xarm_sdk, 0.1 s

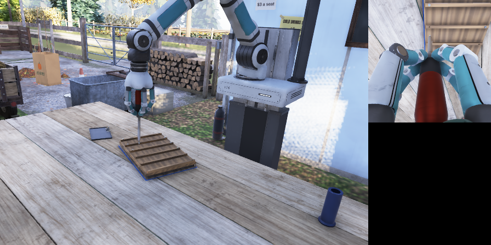R 597 -166 985, 1 0 -100, -28 96 0, 20, tips 0 -19 145, 18 -6 145, 11 14 145, -10 14 145, -17 -6 146. Base. Camera 1223 552 1293, -73 -59 -34, -64 77 5
arm.set_servo_cartesian([597.0, -165.9, 985.2, 180.0, 0.6, -163.6])
arm.set_gripper_position(106)
arm.move_thumb(0.0, -18.7, 145.3)
arm.move_index(17.9, -5.8, 145.4)
arm.move_middle(10.6, 14.3, 145.2)
arm.move_ring(-10.1, 13.7, 145.2)
arm.move_little(-16.7, -5.7, 145.7)
base.move(0.0, 0.0, 0.0)

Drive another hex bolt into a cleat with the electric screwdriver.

arm.set_servo_cartesian([597.1, -166.0, 985.1, 180.0, 0.6, -163.6])
arm.set_gripper_position(25)
arm.move_thumb(1.0, 0.3, 133.3)
arm.move_index(-10.1, 6.1, 123.4)
arm.move_middle(-2.4, -6.7, 129.2)
arm.move_ring(7.9, -10.2, 123.2)
arm.move_little(9.4, 2.2, 127.7)
base.move(0.1, -0.1, 0.0)
